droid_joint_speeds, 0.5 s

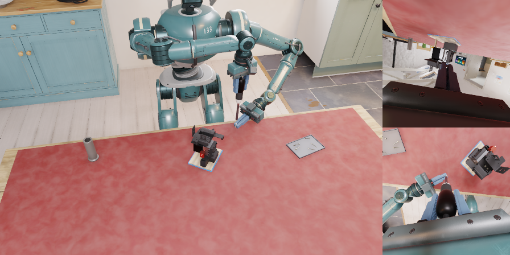R joints 106 -11 -87 79 -75 93 -109, 356 150 295, 0 1 -100, 34 -94 -1, 34. L joints -8 69 -36 120 162 -16 59, 351 159 88, 48 -83 -27, 86 50 0, 3. Torso joints 383. Base. Camera 1342 -214 1029, -73 12 -68, 17 99 -1

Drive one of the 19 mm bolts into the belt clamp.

[-0.05, 0.00, -0.05, 0.04, -0.04, -0.06, 0.02, 1.00, 0.00, 0.00, 0.00, 0.00, 0.00, 0.00, 0.00, 0.95, 0.000, 0.000, 0.000, 0.000]
